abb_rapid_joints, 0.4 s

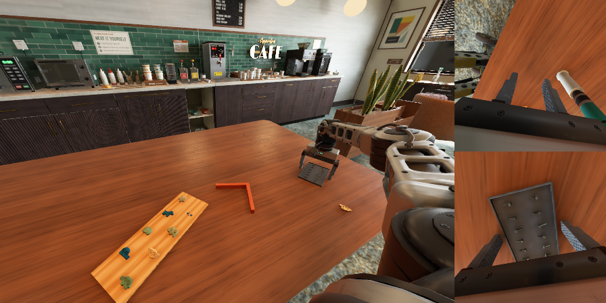R joints 77 76 -94 38 -79 77 -142, 346 -699 15, 0 0 -100, 97 24 0, 110. L joints 80 73 -62 116 -84 108 -37, 369 329 180, 0 0 -100, 98 18 0, 46. Torso joints 313. Base. Head -35 31. Camera 113 -52 450, 70 -50 -51, -58 -81 0
T_ROB_R: MoveAbsJ [76.8,76.1,-94.1,38.5,-78.5,76.8,-142.5], vmax, fine, tool0;
T_ROB_R: g_MoveTo 109.6;
T_ROB_L: MoveAbsJ [80.4,72.9,-62.3,115.6,-84.3,107.8,-36.8], vmax, fine, tool0;
T_ROB_L: g_MoveTo 45.8;
Set_torso [313.1];
Set_base [0.0,0.0,0.0];
Set_head [-35.5,30.5];

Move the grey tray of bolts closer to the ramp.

T_ROB_R: MoveAbsJ [76.4,76.0,-94.2,38.4,-78.3,76.5,-142.5], vmax, fine, tool0;
T_ROB_R: g_MoveTo 69.6;
Set_head [-35.4,30.5];
